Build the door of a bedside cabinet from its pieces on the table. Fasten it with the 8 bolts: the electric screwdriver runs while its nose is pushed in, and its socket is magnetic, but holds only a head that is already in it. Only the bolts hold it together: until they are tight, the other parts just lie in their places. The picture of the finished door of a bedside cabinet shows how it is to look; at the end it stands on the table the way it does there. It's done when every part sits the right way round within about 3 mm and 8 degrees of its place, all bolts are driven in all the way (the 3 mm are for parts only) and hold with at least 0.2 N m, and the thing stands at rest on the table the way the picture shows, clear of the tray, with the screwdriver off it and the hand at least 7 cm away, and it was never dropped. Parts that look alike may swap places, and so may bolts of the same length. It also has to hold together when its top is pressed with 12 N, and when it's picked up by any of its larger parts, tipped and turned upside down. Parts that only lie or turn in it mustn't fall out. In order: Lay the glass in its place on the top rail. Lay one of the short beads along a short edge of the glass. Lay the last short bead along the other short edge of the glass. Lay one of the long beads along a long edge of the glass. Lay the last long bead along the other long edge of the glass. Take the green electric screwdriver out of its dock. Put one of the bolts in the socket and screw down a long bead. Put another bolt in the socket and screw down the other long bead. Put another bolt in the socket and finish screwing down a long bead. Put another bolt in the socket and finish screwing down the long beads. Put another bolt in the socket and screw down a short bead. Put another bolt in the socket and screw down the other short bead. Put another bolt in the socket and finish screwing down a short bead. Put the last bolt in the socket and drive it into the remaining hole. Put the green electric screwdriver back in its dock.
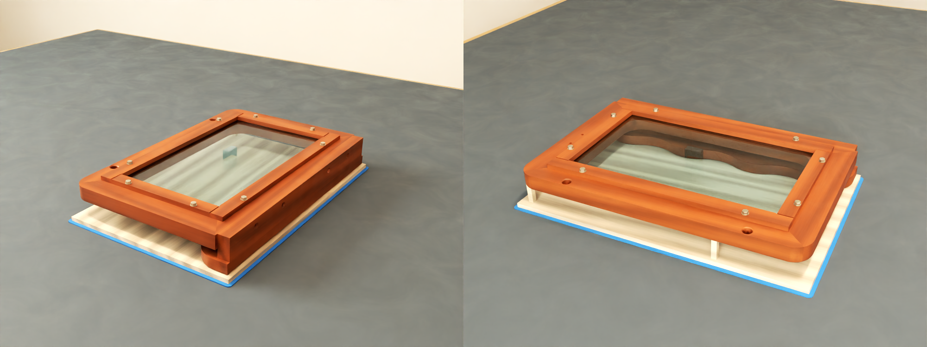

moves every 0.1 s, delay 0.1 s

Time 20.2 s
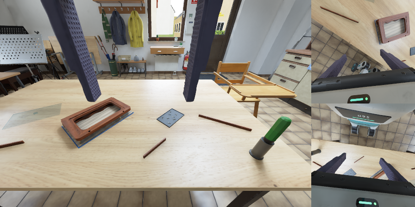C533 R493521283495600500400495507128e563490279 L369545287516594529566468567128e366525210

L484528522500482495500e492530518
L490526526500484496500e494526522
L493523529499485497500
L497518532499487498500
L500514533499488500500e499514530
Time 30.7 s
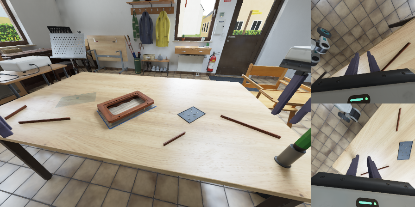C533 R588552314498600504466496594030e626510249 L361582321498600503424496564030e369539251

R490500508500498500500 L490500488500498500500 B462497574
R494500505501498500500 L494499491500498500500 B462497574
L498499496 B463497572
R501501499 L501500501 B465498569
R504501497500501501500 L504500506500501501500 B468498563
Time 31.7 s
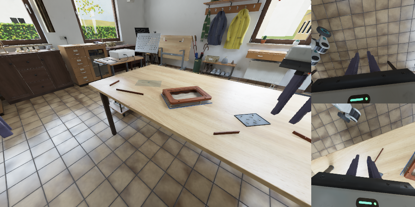C533 R592552311498600504469495595030e629512246 L365583326498600504426496567030e370539255

R518500484500505500500 L521500523500505501500 B500500505
R514501487499504500500 L517501519500504501500 B508500505
L508501510 B516500510
R499500502 L498501499 B524500516
R494500506500498500500 L493501493500498499500e495497491 B532501521
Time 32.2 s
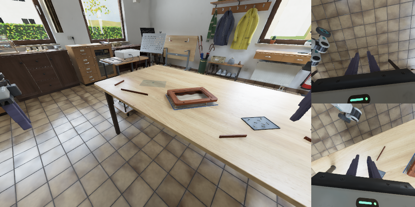C533 R597552306498600504475495597030e631515242 L371583332497600503429496571030e374539262

R493500508500497500500 L491500491 B539501526
R493501508 L491501490500498500500 B545501531
R493501508500498500500 L492501490500498500500 B551502535
R494500507500497500500 L493500491500498500500 B556502538
R494500506 L493501492500498500500 B560502541
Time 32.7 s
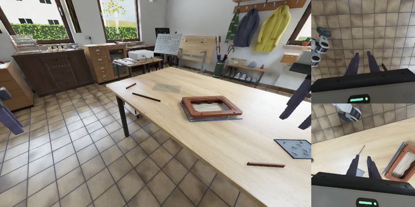C533 R593553310498600504470495595030e630514245 L367584327498600504427496568030e371540256

R495500505500499500500 L495500493500498500500 B564502544
R496499504500499500500 L495500494 B567503545
R497500504500499500500 L496501496499499500500 B568503546
L498501498 B568503546
R499500501 L499500498 B567503546
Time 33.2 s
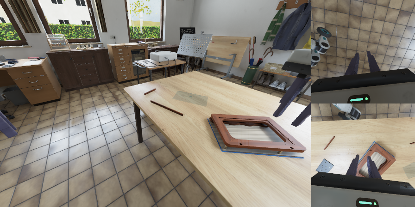C533 R591553312498600504469496595030e628512247 L364584324498600503425496566030e369540253

B566503545
R500499499 L500500501 B564503544
R502500498 L501500503 B561502541
R503500497 L503500504500501500500 B556502538
R504500496500501500500 L505499505 B551502535
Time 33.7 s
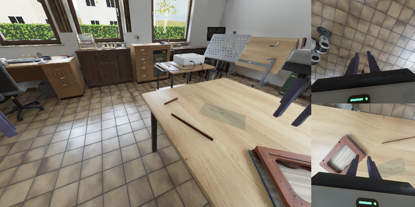C533 R592553311498600504469496595030e629513246 L365584325498600503425496566030e370540254

R503499495500502500500 L505500506500502500500 B545502531
R504500494 L505500507 B538501526
R506500493501502500500 L507499508500502500500 B531500521
R507499492501502500500 L508499509 B524500516
R507499492500502500500 L509499510501502500500 B516500511
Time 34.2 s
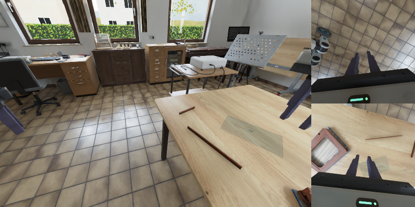C533 R595553308498600505472495596030e631515243 L368584329498600503427496569030e372540258

R507500492500502500500 L509500510501502500500 B508500506
R507500491500502500500 L509499510500502500500 B502500500
R508500490500503500500 L511499511500503500500 B500500493
R509500490500503500500 L512500513500503500500 B500500486
R510500490500503500500 L513500514500503500500 B500500479
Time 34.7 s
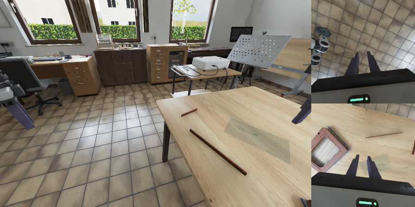C533 R599553303498600505477495597030e633519239 L374584336498600503431496572030e376539265

R510500490500503500500 L514500513500503501500 B501500473
R509500490500503500500 L513500512500503501500 B501500467
R509500490500503500500e501502489 L513500512500503500500 B501500460
R509500489499503500500e500498486 L513500512501503500500e508496510 B501500454
R508499490500503500500e500498488 L512499512501503500500 B501500449
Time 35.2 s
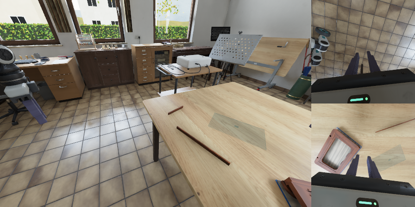C533 R605551298498600505483495598030e635520233 L382583343498600503435496576030e381537271

R507500491e501498489 L511499510500502500500 B501500444
R506500492499502500500 L511500510500502500500 B502500439
R504501496499502500500 L511500509500502500500 B502500435
R503503500500502499500 L510501509500502500500 B501500431
R502502500500502499500 L509500507501502501500 B501500428
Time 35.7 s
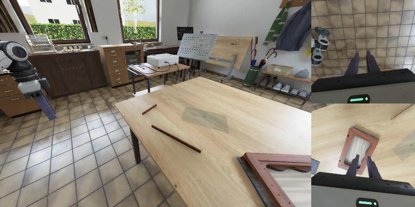C533 R607552295499600505487495599030e636521230 L388583348499600503439497579030e385536276

R502501500499502500500 L508499506501502501500 B501500425
R502502500 L507500506 B502500422
R501502500500501500500 L507500506500501500500 B502500420
R501501500 L505500504 B502500419
R501500500500501499500 L503499502501501500500 B501499419
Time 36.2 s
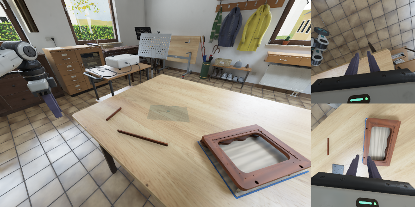C533 R608553295498600504489495599030e636522230 L391582351498600503441496580030e388535279

L502500502 B501499419
B502500419
L500500500 B502500419
R499500500 L498500499500500500500 B502500421
L498499498 B501500423
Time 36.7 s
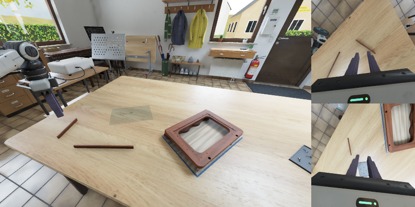C533 R608553295499600504490496599030e636522230 L392582351498600504441496581030e388535279

R499499500500499500500 L496500497500499500500 B501500426
L494500496 B501500429
R498498500500499500500 L494500495500499500500 B502500433
R498498500500498500500 L493500494500499500500 B502500437
R498498500e498494499 L491500493501498500500 B501500442
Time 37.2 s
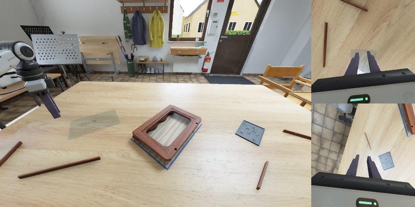C533 R608552295498600505488495599030e636521230 L389582349498600503440496580030e386536277

R498498499500498500500 L491500493501498500500 B501500446
R498497499500498500500 L490500492500498500500 B501500451
R496499504499498500500e499498506 L490501491500498500500 B501500457
R493500508500498499500e498498511 L489501490500497500500 B500500464
R492500510500497499500e498498512 L487500489500497500500 B500500470
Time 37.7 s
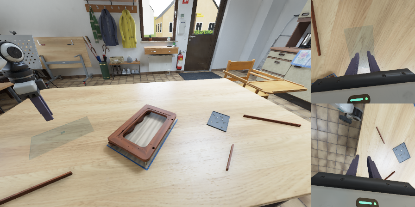C533 R605551296499600505484495599030e635520232 L383582344498600504436496577030e382537272

R492500510500497500500 L487500488500497500500 B501500476
R492500510500497500500e497496510 L488500488 B501500483
R491500511500497500500 L487501488500497500500 B500500489
R491500511500498500500 L486500487500497500500
R492500509500498500500 L488500488500497499500
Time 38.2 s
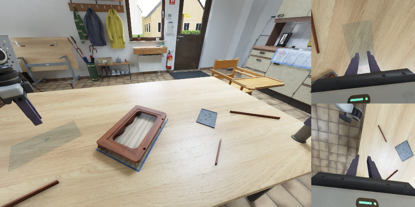C533 R601552302499600504479496598030e633517237 L376582337497600504432495573030e376538266

R493500507500498500500e497498508 L491500491
R496500505 L495500494500499500500
R498500502500499500500 L498499497
hold
hold
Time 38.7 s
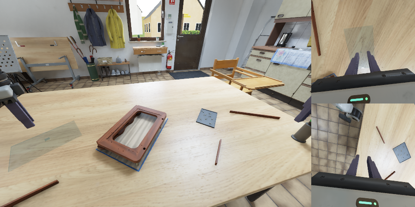C533 R598551304499600504476496597030e632515240 L373582335498600504431496572030e375538263

hold
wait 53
L501503500
L503507500
L505515500500501500500
L508525500500502500500
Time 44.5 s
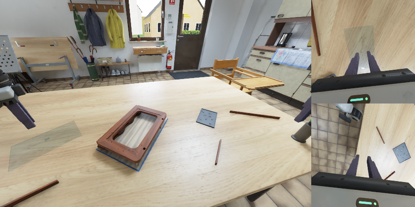C533 R598551304499600504476496597030e632516240 L374584335498600504431496572030e374539262

L509532500500502500500
L508533500500502500500
L505528500
L502519500
L501510500
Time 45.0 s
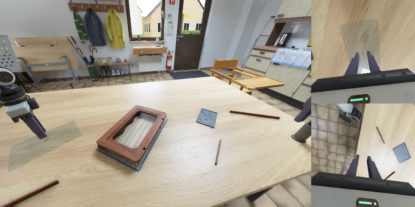C533 R598551304499600504476496597030e632516240 L378601334498600504433496574030e373545261

hold
hold
L500500501
hold
hold
hold
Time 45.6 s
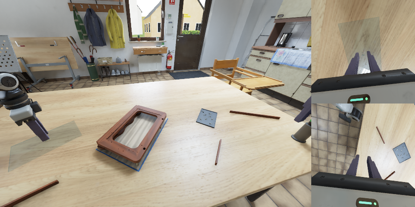C533 R598551304499600504476496597030e632516240 L378602335498600504433496574030e373545261

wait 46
L500501500
L500503500
L500505500
L500506500
L500506500
L500505500
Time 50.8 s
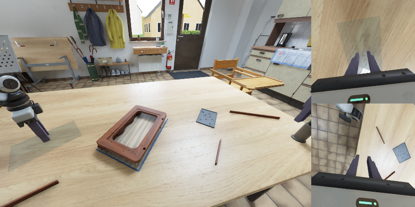C533 R598551304499600504476496597030e632516240 L378605335498600504433496574030e373546260

L500505500
L500506500
L500505500
L500503500
L500503500
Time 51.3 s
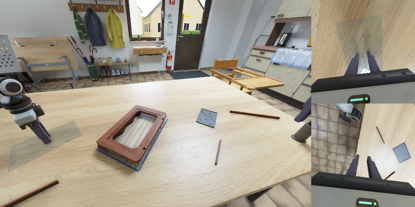C533 R598551304499600504476496597030e632516240 L378607335498600504433496574030e373547260

L500503500
L500503500
L500503500
L500504500
L500505500
L500500500
hold
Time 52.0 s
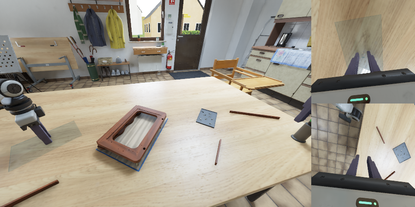C533 R598551304499600504476496597030e632516240 L378608335498600504433496574030e373547260

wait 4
L500500500500500500470
hold
L500499500
hold
hold
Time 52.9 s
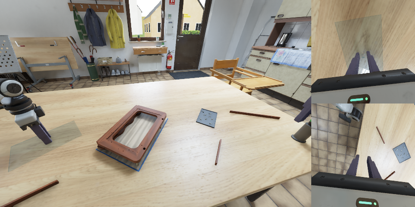C533 R598551304499600504476496597030e632516240 L378608335498600504433496574007e373547260

L500500500
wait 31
L500497500
L500491500
L500482500
L500474501
L501472500500501500500
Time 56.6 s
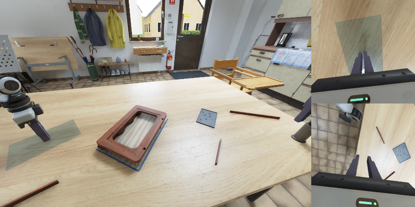C533 R598551304499600504476496597030e632516240 L378603335498600504433496574007e373545261

L503473500500502500500
L507475501500506500500
L515479502500512500500
L525484503500519500500
L535488505500527500500
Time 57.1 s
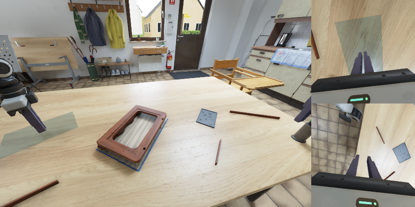C533 R598551304499600504476496597030e632516240 L383590335499600504444496583007e375542264

L542491506500533500500e509495513
L546492506500536500500
L548493506500538500500
L549494507500538500500
L549496507499538500500
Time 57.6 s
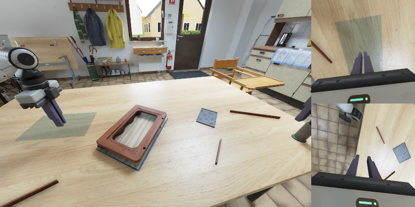C533 R598551304499600504476496597030e632515240 L406585337501600504509496599007e382540273

L549498507499538500500
L550499507500538499500e520497520
L550499506501539499500
L549500505501539500500
L549502506500538500500
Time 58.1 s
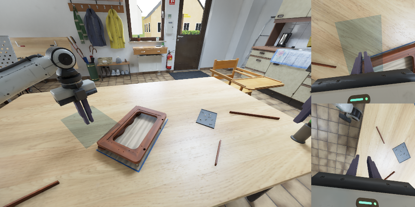C533 R598553304499600504476496597030e632516240 L433586341504600502575496566007e394541284

L549501507500538500500
L549502507500538500500e532496519
L549503507500538500500
L549504506500538500500
L546506506501536499500
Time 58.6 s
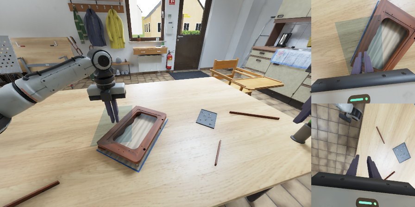C533 R598553304499600504476496597030e632516240 L460588345504600499600496497007e413540295

L540507505501531499500
L529509504501523500500
L515513502500512500500
L504512501
L500506500
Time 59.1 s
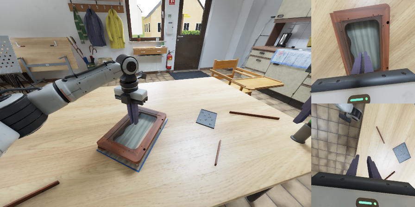C533 R598553304499600504476496597030e632516240 L475594348503600497589496455007e423543298

hold
hold
hold
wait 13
L501499501501501500500
L504501503502501501500
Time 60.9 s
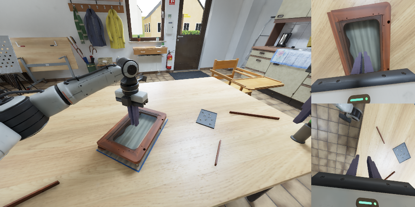C533 R598553304499600504476496597030e632516240 L475595348503600497590496456007e423543298

L505502503502501502500
L504503502
L501503500501500500500
L500503499
L500502499
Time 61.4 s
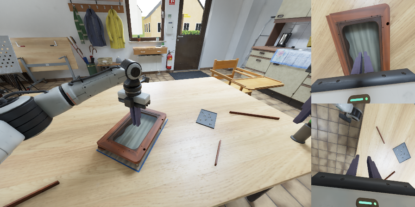C533 R598553304499600504476496597030e632516240 L477597349502600500589499455007e424544298

L501501498
L501500497
L502500496
L501500497
L501501497499500499500
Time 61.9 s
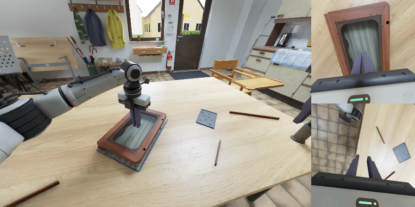C533 R598553304499600504476496597030e632516239 L477598348502600500589498455007e424544298

L501501497498500499500
L501502497498500499500
L501501498
L500501499
hold
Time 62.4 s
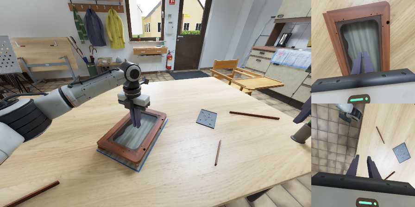C533 R598553304499600504476496597030e632516239 L477598348503600498589496455007e424545298

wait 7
L500501499500500500517
hold
L500500500
L500500500
hold
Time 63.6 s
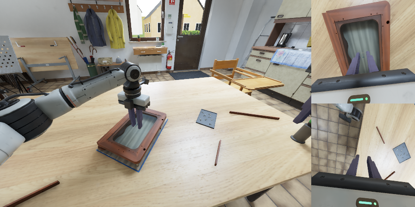C533 R598553304499600504476496597030e632516240 L477599348503600498589496455024e424545298

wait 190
L500499500
L500493500
L499485499
L492478498500499500500
L482475496500496500503
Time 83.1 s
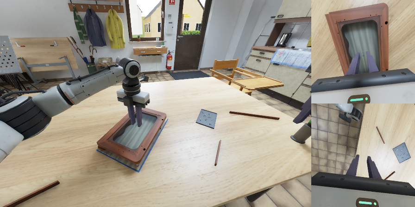C533 R598553304499600504476496597030e632516240 L476593348503600498589496455024e423542298

L468479493500494500500e472486492
Re500500500 L456486489499492500496e461485486
L452490488499490500500
L451492488499490500492
L451491488500490500500e462490477
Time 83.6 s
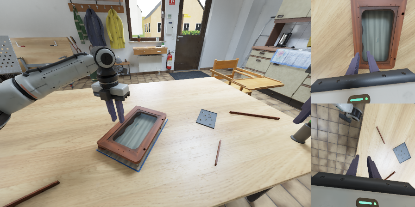C533 R598553304498600504476496597030e632516239 L453584342504600499595496470024e403537290

L450494487499490500500
L451494488499490500500
L451495488499490500500e470498475
L450496488500490500500
L449497488500490500500
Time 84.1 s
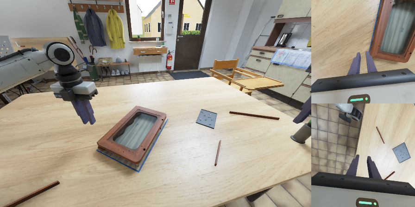C533 R598553304498600504476496597030e632517240 L425582335505600500599495489019e385536276

L450499488499490501500
L450500488499490501500
L450501489500490500500
L450502489500490500500
L451504489500491501500
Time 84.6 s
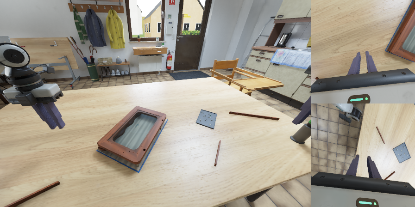C533 R598553304498600504476496597030e632517240 L397582329505600500599495509019e374538262

L454505489500492501500
L465504492500493501500
L478503495499495500500
L489502498
L496501499500499501500
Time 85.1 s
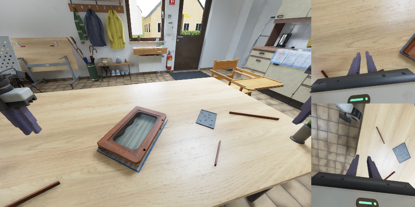C533 R598553304498600504476496597030e632517239 L380584325505600500598495520019e370539255

L500500500
hold
hold
hold
R499500501 L498500498 B500500507
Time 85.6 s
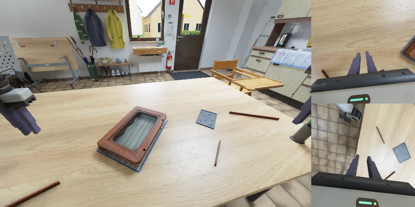C533 R598553304499600504476496597030e632517239 L380584325504600500598496520019e370540255

R494500507500498500500 L492500492500498500500 B500500522
R485500515500495500500 L482500482500496500500 B500500539
R479499520500494500500 L477500475500494499500 B500500552
R480499518500495500500 L479500475500494499500 B500500556
R488500511500497500500 L487500484500497500500 B500500552
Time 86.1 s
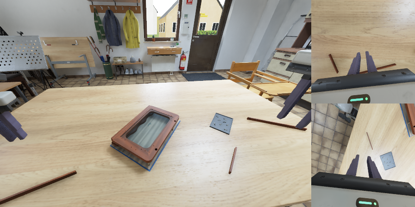C533 R591553312498600503469496595030e628511247 L372584315504600501596496528019e366540244

R499501502 L499500498 B500500540
R509500492501502500500 L511500511500503500500 B500500524
R518500483501505500500 L520499522500505500500e508495523
R521500480501506500500 L523499526499506501500
R517501484500505501500 L519499521500505501500
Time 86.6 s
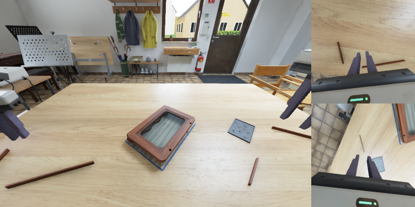C533 R596552306499600504473495596030e631515242 L377583322504600500597496522019e369538251

R508500491 L510501511
R503499496 L503501504
R501500499500501499500
hold
hold
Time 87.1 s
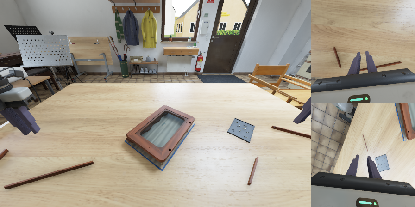C533 R598553304499600504476495597030e632517240 L380583325504600501598496520019e370538254

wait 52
L500501500
L498507499
L495516497
L493529495
L493537494
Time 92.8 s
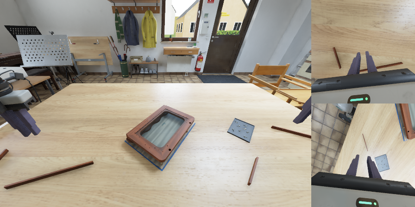C533 R598553304499600504476495597030e632517240 L379588324504600501598496520019e369540252

L495532495
L497521498
L499510499
L500503500
L500500500499501500500
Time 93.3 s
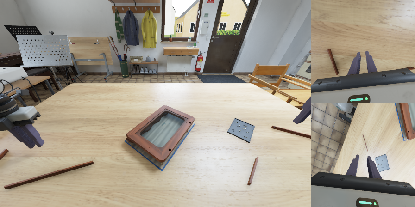C533 R598553304499600504476495597030e632517240 L377601322504600501598496520019e368543249

hold
L500500500500500500500
hold
hold
hold
